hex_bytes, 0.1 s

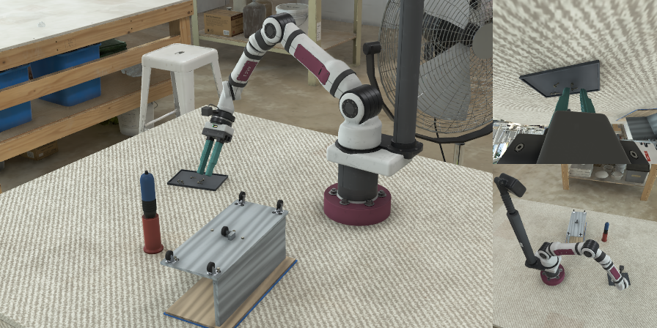R -144 854 1869, -33 80 -50, 77 -8 -63, 20. Camera 887, -1 41 91, 100 3 0

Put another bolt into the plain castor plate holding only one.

80E8057E581C6947D8BFB
